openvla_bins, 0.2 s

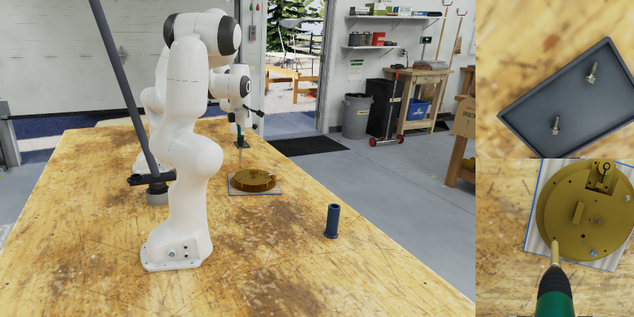R 14 -123 1453, 2 93 38, 31 35 -88, 30. L 16 -137 1984, 0 93 37, -39 34 -86, 13. Camera 654, 0 -93 -37

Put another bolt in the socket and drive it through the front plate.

129 128 129 128 128 128 3 129 131 128 128 133 130 52
